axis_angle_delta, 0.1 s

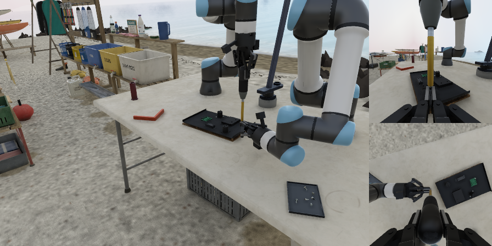R 451 203 318, 0 -1 -100, -26 -97 1, 36. L 456 222 96, -25 -97 0, -97 25 0, 3. Camera 1263 898 590, -54 -73 -41, -79 61 -6

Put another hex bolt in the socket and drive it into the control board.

right position: 0.0 -0.1 0.1; rotation: 1.00 0.04 0.02 0.3; gripper: 2.1
left position: 0.0 0.0 0.1; rotation: -0.99 0.16 -0.05 0.2; gripper: 0.4
